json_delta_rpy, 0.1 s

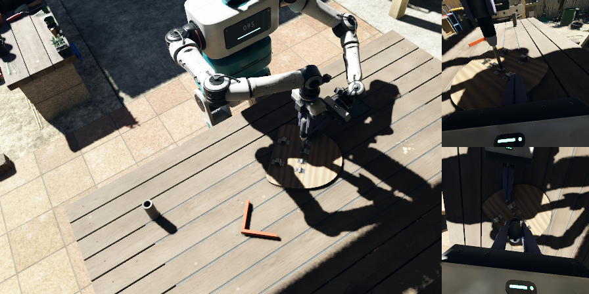R 482 17 175, 0 0 -100, 100 -1 0, 31. L 437 86 28, -1 -89 -45, -100 1 0, 2. Base. Camera 1113 -584 1287, -54 21 -81, 51 85 -12

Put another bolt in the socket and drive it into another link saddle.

{"right": {"position": {"x": -0.1, "y": -0.4, "z": 0.0}, "grip": 0.17}, "left": {"grip": 0.00}}
